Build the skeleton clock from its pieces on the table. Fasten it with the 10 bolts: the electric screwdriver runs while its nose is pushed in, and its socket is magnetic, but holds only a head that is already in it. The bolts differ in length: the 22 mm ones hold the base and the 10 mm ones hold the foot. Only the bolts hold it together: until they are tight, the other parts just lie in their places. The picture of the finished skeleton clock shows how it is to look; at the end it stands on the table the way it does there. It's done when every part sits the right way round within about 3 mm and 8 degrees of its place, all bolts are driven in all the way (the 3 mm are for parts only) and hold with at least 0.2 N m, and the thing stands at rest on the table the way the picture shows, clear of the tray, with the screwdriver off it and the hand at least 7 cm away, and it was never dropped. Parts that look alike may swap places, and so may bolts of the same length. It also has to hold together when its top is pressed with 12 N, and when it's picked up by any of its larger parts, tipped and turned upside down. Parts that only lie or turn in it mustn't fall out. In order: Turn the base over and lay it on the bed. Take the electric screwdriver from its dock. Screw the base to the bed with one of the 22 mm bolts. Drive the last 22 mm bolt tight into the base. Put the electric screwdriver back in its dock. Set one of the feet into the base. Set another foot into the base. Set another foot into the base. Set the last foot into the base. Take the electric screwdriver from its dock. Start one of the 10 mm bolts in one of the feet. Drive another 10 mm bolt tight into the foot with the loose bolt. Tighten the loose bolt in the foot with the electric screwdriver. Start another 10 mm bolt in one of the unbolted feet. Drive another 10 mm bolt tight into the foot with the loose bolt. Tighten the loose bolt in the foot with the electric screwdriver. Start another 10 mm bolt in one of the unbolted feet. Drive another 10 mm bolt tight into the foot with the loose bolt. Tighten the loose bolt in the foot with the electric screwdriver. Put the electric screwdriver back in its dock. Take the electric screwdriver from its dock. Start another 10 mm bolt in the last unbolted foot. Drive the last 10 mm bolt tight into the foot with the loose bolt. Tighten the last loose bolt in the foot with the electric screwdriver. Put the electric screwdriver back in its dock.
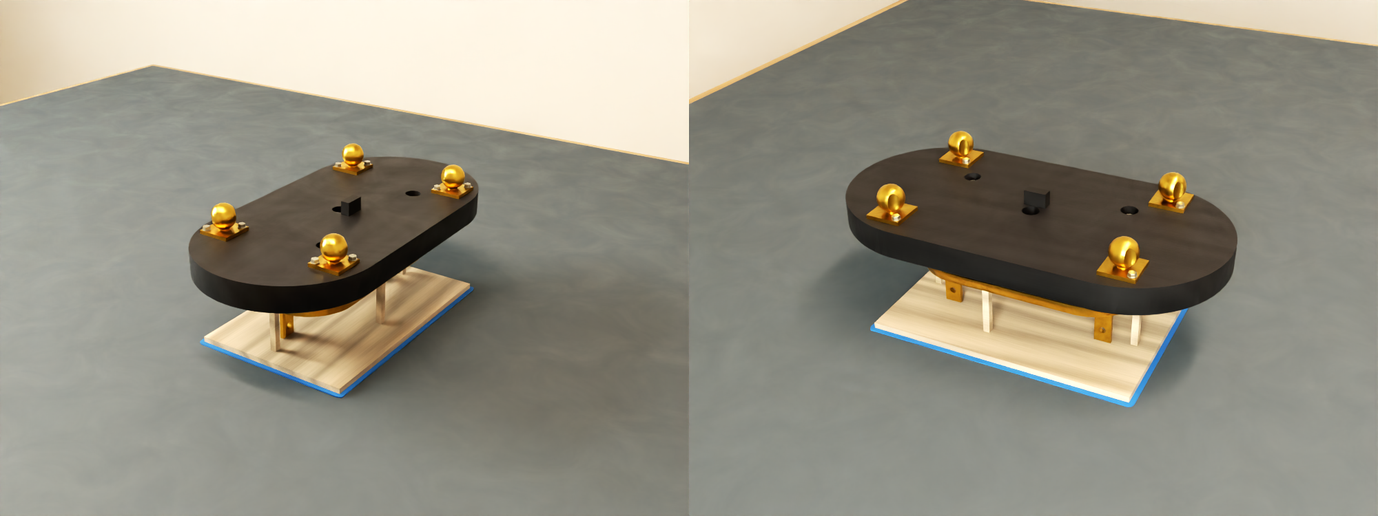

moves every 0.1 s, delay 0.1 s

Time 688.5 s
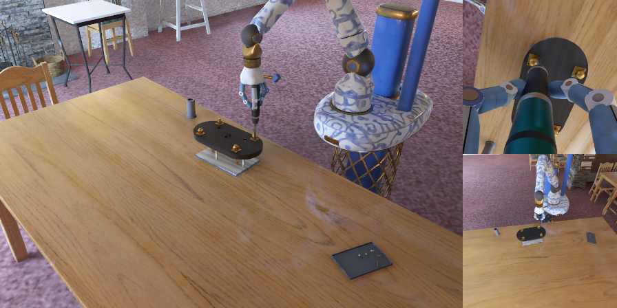C533 R521673593509600498416506446021t500475645i516508645m488505646e581562626

Rt502533481
Rt502533480
Rt502533480
R500502499t502533480
Rt502533481
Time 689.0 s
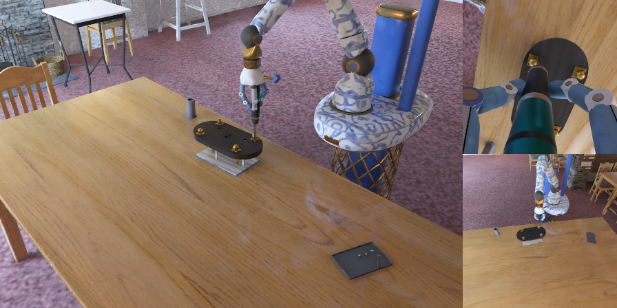C533 R521673593509600498416506446021t500475645i516508645m488505646e581562626

R501502501t502533481
Rt502533481
R501502501t502533481i470472471
R500502501t502532481
R499502501t502532481
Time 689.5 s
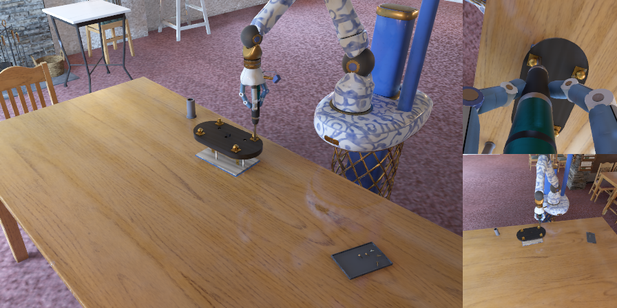C533 R521673593508600498416506446021t500475645i516508645m488505646e581562626

R499502500t502533481
R500502499t502533481
R501502499t502533481i470472470
Rt502533481
R501501500t502533481
